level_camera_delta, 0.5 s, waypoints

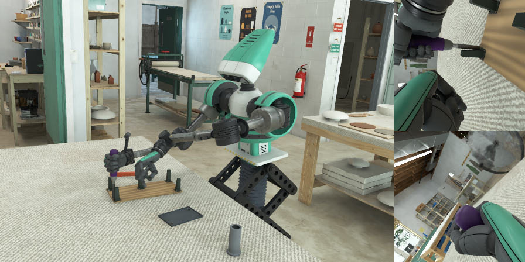R -282 495 1360, 48 -13 -87, -88 -10 -47, 0, tips 35 63 103, 19 35 71, 5 36 68, -9 33 63, -22 32 60. L -180 594 1379, 15 76 -63, 97 1 24, 0, tips 21 -44 81, 17 -48 124, 6 -43 74, -10 -40 66, -22 -39 60. Base. Camera 686, 1 25 97, 100 -5 0

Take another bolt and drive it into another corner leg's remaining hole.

R503507509495500501500t499502499i501510483m502509489r499512492l500511490 L500500500t500500500i500499500m500500500r500500500 B500500500
